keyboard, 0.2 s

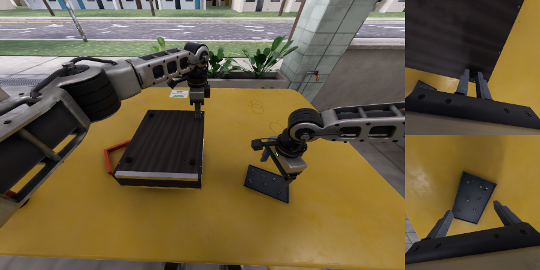R 231 410 233, 1 100 1, -14 0 99, 93. L -18 323 445, 0 100 0, 0 0 100, 16. Base. Head 0 45. Camera 480, 0 71 71, 100 0 0

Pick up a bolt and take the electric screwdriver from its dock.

R> r2 w3 q8 x2 L> f1 x4
